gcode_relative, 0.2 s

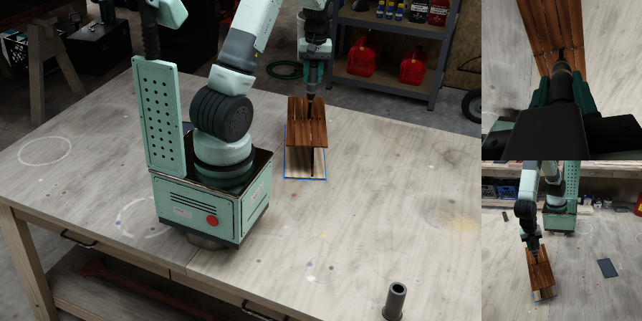R 472 -95 276, -1 1 -100, 37 -93 -1, 31. Camera -927 -554 1003, 72 37 -58, 45 -89 -1

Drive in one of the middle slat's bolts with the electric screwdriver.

G91 G1 X-0.3 Y0.9 Z-1.5 A0.0 B0.0 C0.0 S0.2
